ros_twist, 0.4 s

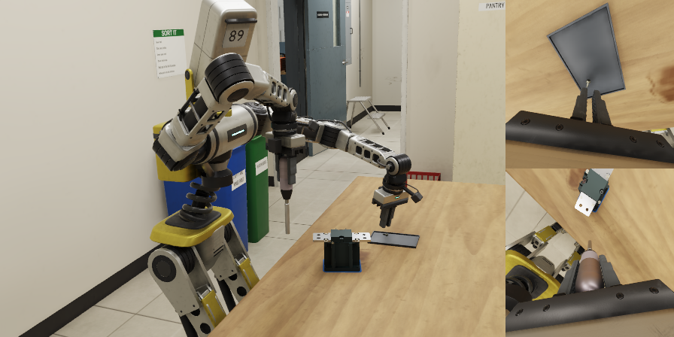R 272 -44 284, 0 0 -100, 87 -49 0, 35. L 462 311 50, -20 13 -97, -56 -83 1, 11. Base. Camera 789 -1313 667, -42 87 -25, 90 42 -6

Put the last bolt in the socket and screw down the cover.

right_twist: {linear: {x: 0.000, y: 0.000, z: 0.000}, angular: {x: 0.00, y: 0.00, z: 0.00}}
right_gripper: {position: 0.022}
left_twist: {linear: {x: -0.007, y: 0.018, z: -0.043}, angular: {x: 0.00, y: 0.00, z: 0.00}}
left_gripper: {position: 0.011}
cmd_vel: {linear: {x: 0.000, y: 0.000}, angular: {z: 0.000}}
